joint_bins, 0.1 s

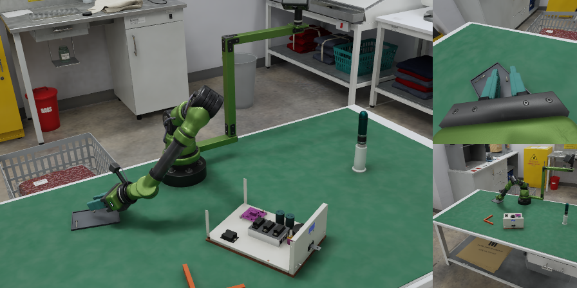R joints -1 55 -48 130 -60 40 -41, 76 -337 43, -67 -60 -43, -67 75 0, 24. Camera 1417 -569 905, -79 40 -46, 47 88 -4

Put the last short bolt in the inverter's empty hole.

129 130 129 127 128 127 130 66
